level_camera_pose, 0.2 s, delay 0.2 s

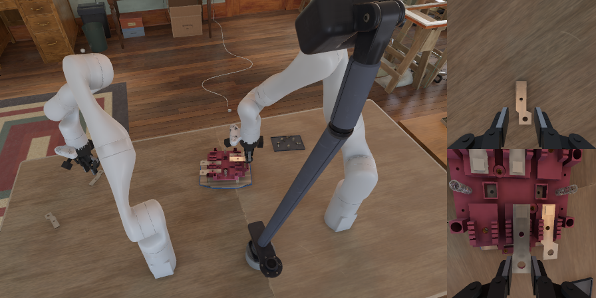R 90 883 829, 1 99 17, 0 -17 99, 23. L -566 913 796, -1 100 -3, -93 0 36, 34. Camera 989, -1 71 70, 100 1 0
R523721457501599517500483599023 L358728449499600497407500536034

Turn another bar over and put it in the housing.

R523722457501599517500483599018
